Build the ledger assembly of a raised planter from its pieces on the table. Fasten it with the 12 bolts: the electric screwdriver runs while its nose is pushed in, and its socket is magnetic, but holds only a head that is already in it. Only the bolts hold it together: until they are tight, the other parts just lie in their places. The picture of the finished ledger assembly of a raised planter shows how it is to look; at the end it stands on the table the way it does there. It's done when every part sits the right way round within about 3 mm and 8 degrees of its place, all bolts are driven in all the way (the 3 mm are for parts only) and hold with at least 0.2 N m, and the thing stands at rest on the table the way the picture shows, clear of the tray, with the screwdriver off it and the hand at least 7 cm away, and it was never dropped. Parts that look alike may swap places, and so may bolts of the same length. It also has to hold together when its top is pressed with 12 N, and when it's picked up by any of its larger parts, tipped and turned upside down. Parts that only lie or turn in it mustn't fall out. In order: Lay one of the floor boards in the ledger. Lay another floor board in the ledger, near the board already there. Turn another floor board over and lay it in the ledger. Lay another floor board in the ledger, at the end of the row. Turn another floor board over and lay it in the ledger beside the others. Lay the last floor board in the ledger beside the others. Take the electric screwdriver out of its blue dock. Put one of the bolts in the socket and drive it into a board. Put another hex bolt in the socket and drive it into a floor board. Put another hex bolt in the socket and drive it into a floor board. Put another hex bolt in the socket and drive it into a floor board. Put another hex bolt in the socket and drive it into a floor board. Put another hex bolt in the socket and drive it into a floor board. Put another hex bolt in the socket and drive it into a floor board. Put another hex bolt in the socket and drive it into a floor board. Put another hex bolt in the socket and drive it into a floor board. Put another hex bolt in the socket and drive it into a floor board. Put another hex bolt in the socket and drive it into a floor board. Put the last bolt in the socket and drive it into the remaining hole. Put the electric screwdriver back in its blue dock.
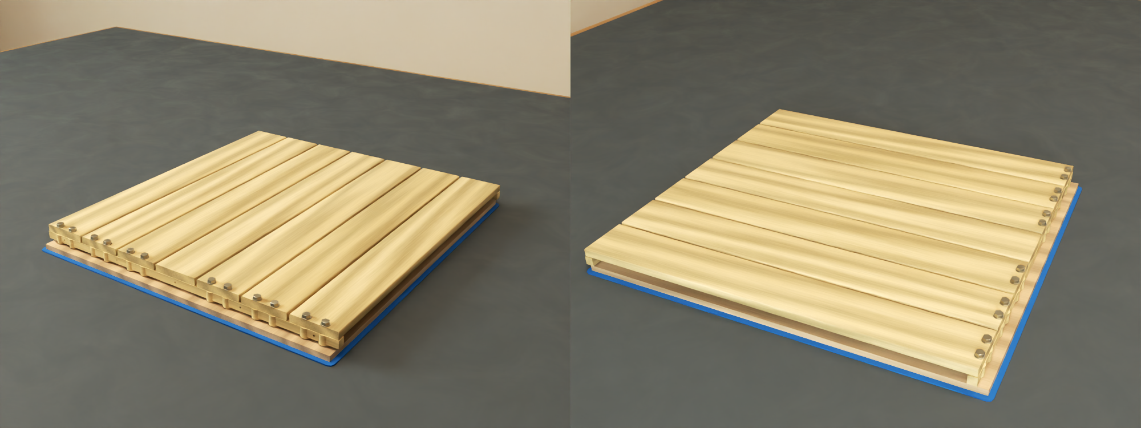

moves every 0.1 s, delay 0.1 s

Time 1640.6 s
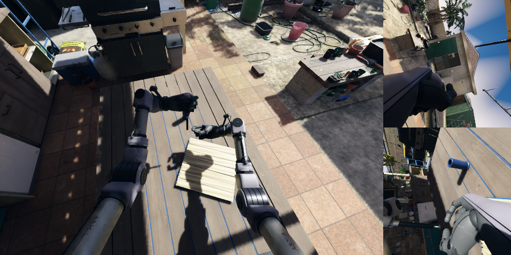C561 R506658330410482460460570560005t515532608i522561610m505544574r489540566l473538559e557638252 L505606334564464432424484437000t535437603i521463569m505464568r489468563l474467557e449621270 E500560

R522509510511494490500 L502514500505494501500i497492487m504492490r502488492l501491492
R514508511512494488500 L504524499508490502500i497492487m504492490r502488492l501491492
R510508510513494488500 L505531498509487503500i497492487m504493490r502488492l501491492
R508507510513494488500 L506532498510487503500i497492488m504493490r502488493l501491492
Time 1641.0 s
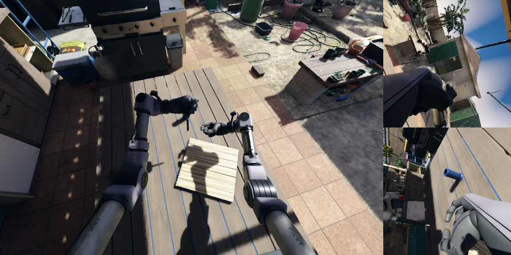C561 R515662334412501453465565567005t515532608i522561610m505544574r489540566l473538559e560634258 L506613334570469435429487430000t535437603i521463569m505464568r489468563l474467557e449625266 E500560

R507506511513494488500 L507533498510487502500i497492488m504492490r502488493l501491492
R507507511513494488500 L507532499510486502500i497492487m504492490r502488493l501491492
R507508511512494488500 L506533498510486503500i497492487m504493490r502488492l501491492
R507507511512495488500 L505534498510487503500i497492487m504493490r502488492l501491492
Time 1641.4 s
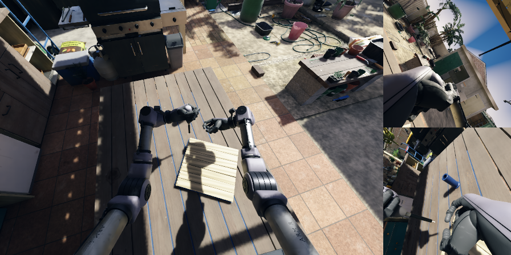C561 R518666338419526448469557576005t515532608i522561610m505544574r489540566l473538559e558628264 L509628334583481447446497416000t535437603i521463569m505464568r489468563l474467557e451634257 E500560

R508506511513495488500 L504535499508490502500i497492487m504493490r502488492l501491492
R508507510513494489500 L504534499505493502500i497492487m504492490r502488492l501491492
R507507510513494488500 L502531499503496501500i497492487m504492490r502488492l501491492
R507507510513494488500 L500524500501498501500i497492487m504492490r502488492l501491492
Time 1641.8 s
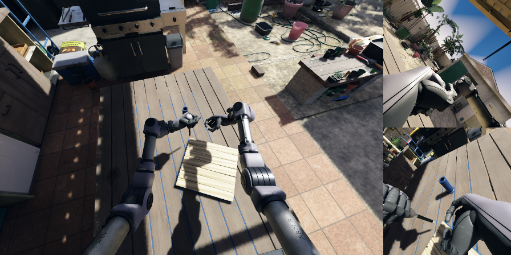C561 R522670343430549448471546584005t515532608i522561610m505544574r489540566l473538559e556625267 L511643334590489459459506409000t535437603i521463569m505464568r489468563l474467557e452638252 E500560

R506508510513494488500 L499513501i497492487m504493490r502488492l501491492
R506508509513494489500 Li497492487m504493490r502488492l501491492
R507509509513494489500 Li497492487m504492490r502488492l501491492
R507510510513495488500 L500499500i497492487m504492490r502488493l501491492
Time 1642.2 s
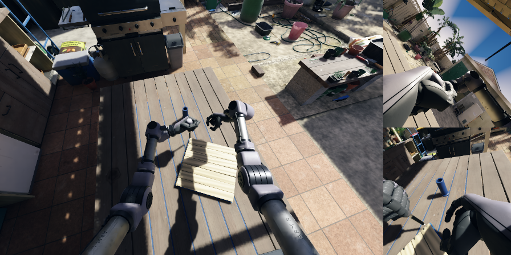C561 R526675347445570455470534589005t515532608i522561610m505544574r489540566l473538559e553624268 L511650334591489460461506408000t535437603i521463569m505464568r489468563l474467557e452638252 E500560

R506509510512495488500 Li497492487m504492490r502488493l501491492
R506509510512494488500 Li497492487m504493490r502488493l501491492
R506509510513494488500 Li497492487m504493490r502488492l501491492
R506509509513494489500 Li497492487m504493490r502488492l501491492
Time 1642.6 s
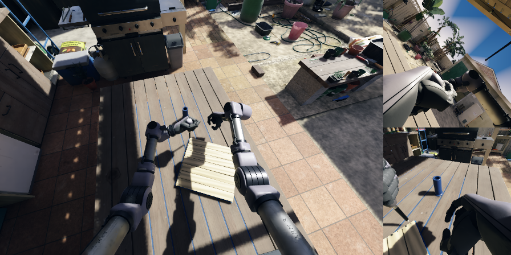C561 R530680353465588467467521592005t515532608i522561610m505544574r489540566l473538559e549625267 L511650334591490460461506408000t535437603i521463569m505464568r489468563l474467557e452638252 E500560

R506509509513494489500 Li497492487m504492490r502488492l501491492
R507509510513494488500 Li497492487m504492490r502488492l501491492
R506509509513495488500 Li497492487m504492490r502488492l501491492
R506509509513495489500 Li497492488m504493490r502488492l501491492
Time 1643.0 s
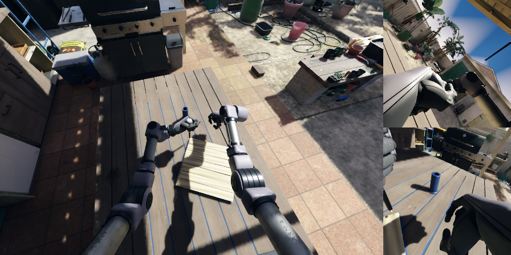C561 R533684357481596481462510592005t515532608i522561610m505544574r489540566l473538559e547626265 L511650334591490460461506408000t535437603i521463569m505464568r489468563l474467557e452638252 E500560

R507509508512494489500 Li497492488m504493490r502488492l501491492
R506508506510495490500 Li497492487m504492490r502488492l501491492
R503504503506498495500 Li497492487m504492490r502488492l501491492
Li497492487m504492490r502488493l501491492
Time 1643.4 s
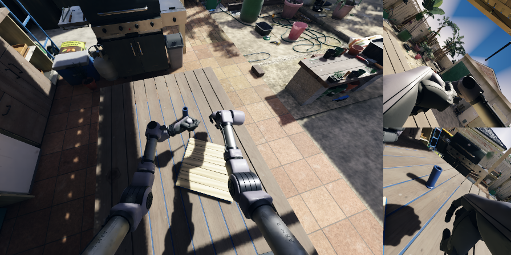C561 R537688361498600498455501589005t515532608i522561610m505544574r489540566l473538559e545629262 L511650334591490460461506408000t535437603i521463569m505464568r489468563l474467557e452638252 E500560

Li497492487m504493490r502488493l501491492
Li497492487m504493490r502488492l501491492
Li497492487m504493490r502488492l501491492
Li497492487m504492490r502488492l501491492
Li497492487m504492490r502488492l501491492
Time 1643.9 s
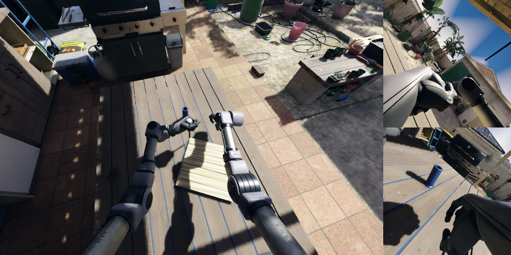C561 R537688361499600500455500589005t515532608i522561610m505544574r489540566l473538559e545630261 L511650334591490460461506408000t535437603i521463569m505464568r489468563l474467557e452638252 E500560

Li497492487m504492490r502488492l501491492
Li497492487m504493490r502488492l501491492
Li497492488m504493490r502488493l501491492
Li497492488m504492490r502488493l501491492
Li497492487m504492490r502488492l501491492
Li497492487m504493490r502488492l501491492
Li497492487m504493490r502488492l501491492
Li497492487m504492490r502488492l501491492
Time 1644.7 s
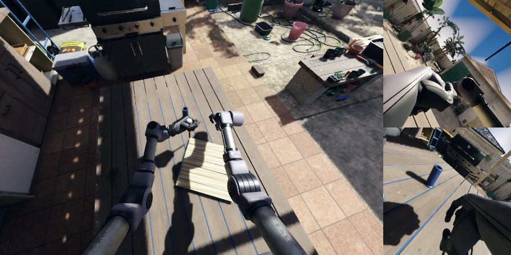C561 R537688361499600500455500589005t515532608i522561610m505544574r489540566l473538559e545630261 L511650334591490460461506408000t535437603i521463569m505464568r489468563l474467557e452638252 E500560

Li497492487m504492490r502488492l501491492
Li497492487m504492490r502488492l501491492
Li497492487m504493490r502488492l501491492
Li497492487m504493490r502488493l501491492
Li497492488m504492490r502488493l501491492
Li497492487m504492490r502488493l501491492
Li497492487m504493490r502488492l501491492
Li497492487m504493490r502488492l501491492
Li497492487m504493490r502488492l501491492
Li497492487m504492490r502488492l501491492
Li497492487m504492490r502488492l501491492
Li497492487m504492490r502488492l501491492
Li497492487m504493490r502488492l501491492
Li497492487m504493490r502488492l501491492
Li497492488m504492490r502488492l501491492
Li497492488m504492490r502488493l501491492
Li497492487m504492490r502488493l501491492
Li497492487m504493490r502488492l501491492
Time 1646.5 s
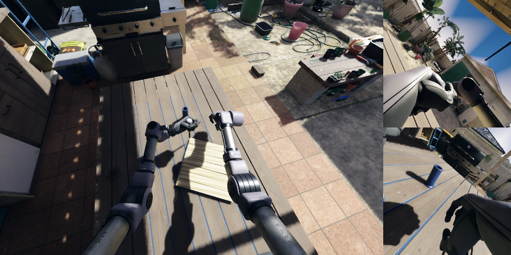C561 R537688361499600500455500589005t515532608i522561610m505544574r489540566l473538559e545630261 L511650334591490460461506408000t535437603i521463569m505464568r489468563l474467557e452638252 E500560

Li497492487m504493490r502488492l501491492
Li497492487m504493490r502488492l501491492
Li497492487m504492490r502488492l501491492
Li497492487m504492490r502488492l501491492
Li497492487m504492490r502488492l501491492
Li497492487m504493490r502488493l501491492
Li497492487m504493490r502488493l501491492
Li497492487m504493490r502488492l501491492
Li497492487m504492490r502488492l501491492
Li497492487m504492490r502488492l501491492
Li497492488m504492490r502488492l501491492
Li497492488m504493490r502488492l501491492
Li497492487m504493490r502488492l501491492
Li497492487m504493490r502488492l501491492
Li497492487m504492490r502488493l501491492
